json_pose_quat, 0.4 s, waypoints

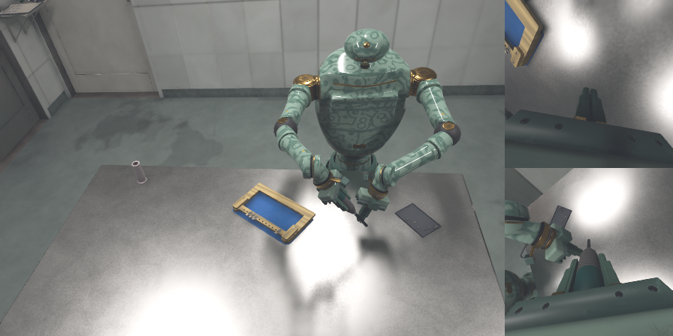R 669 -118 228, -2 54 -84, 93 -29 -21, 35. L 608 -47 73, 18 -39 -90, 1 92 -40, 2. Base. Camera 1646 -253 1282, -74 -13 -66, -8 99 -11
{"right": {"position": [0.669, -0.118, 0.228], "rotation": [0.238, -0.788, -0.547, -0.152], "gripper": 0.035}, "left": {"position": [0.608, -0.047, 0.073], "rotation": [0.090, -0.014, 0.975, -0.202], "gripper": 0.002}, "base": [0.000, 0.000, 0.000]}

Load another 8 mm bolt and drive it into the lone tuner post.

{"right": {"position": [0.669, -0.118, 0.229], "gripper": 0.025}, "left": {"position": [0.624, -0.037, 0.075], "rotation": [0.161, 0.184, 0.944, -0.221], "gripper": 0.003}}
